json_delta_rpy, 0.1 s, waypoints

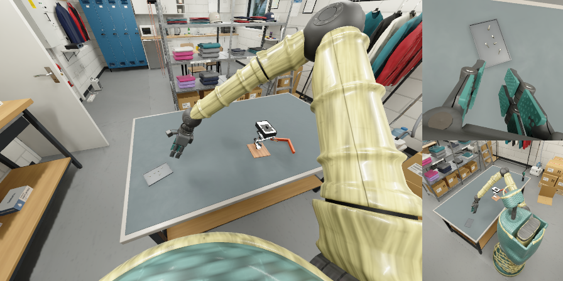R 669 83 156, 4 45 -89, 100 -8 0, 34. Base. Head -10 42. Camera 132 -14 698, 73 -13 -67, -17 -99 0

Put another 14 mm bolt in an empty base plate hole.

{"arm": {"position": {"x": 5.4, "y": 41.1, "z": -26.5}, "rotation": {"roll": -5.5, "pitch": 0.4, "yaw": -1.0}}, "head": {"pan": -1.1, "tilt": -0.3}}
